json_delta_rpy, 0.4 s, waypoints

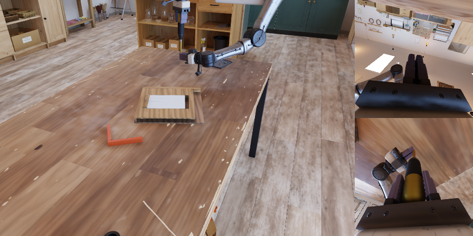R 408 -252 308, 1 0 -100, -60 -80 0, 36. L 413 -242 105, -26 -96 -11, 97 -26 0, 3. Base. Camera 1944 305 650, -80 -30 -51, -35 94 0

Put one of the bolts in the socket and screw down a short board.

{"right": {"position": {"x": 0.2, "y": 0.1, "z": 0.4}, "rotation": {"roll": 0.5, "pitch": 0.0, "yaw": 30.3}, "grip": 0.00}, "left": {"position": {"x": -0.4, "y": -0.2, "z": 0.4}, "rotation": {"roll": 0.2, "pitch": -0.1, "yaw": -0.1}, "grip": 0.05}, "base": {"forward": -0.2, "left": 0.0, "turn_left": 0.0}}
